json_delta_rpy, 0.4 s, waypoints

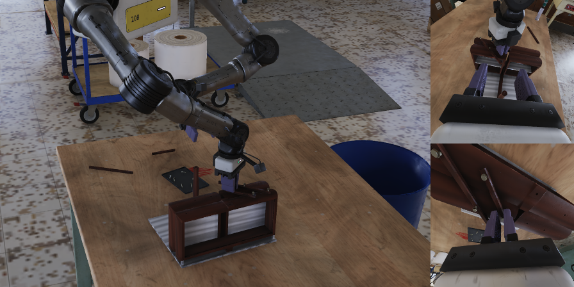R 459 -109 182, 0 1 -100, 11 -99 -1, 10. L 312 -29 273, 83 -43 -36, -46 -89 -1, 54. Base. Camera 1321 -1507 1174, -49 74 -46, 83 56 2

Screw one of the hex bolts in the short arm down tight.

{"right": {"position": {"x": -0.5, "y": -0.3, "z": -0.2}, "rotation": {"roll": -0.1, "pitch": 0.0, "yaw": 54.5}, "grip": 0.00}, "left": {"position": {"x": -0.3, "y": -0.2, "z": -0.2}}}
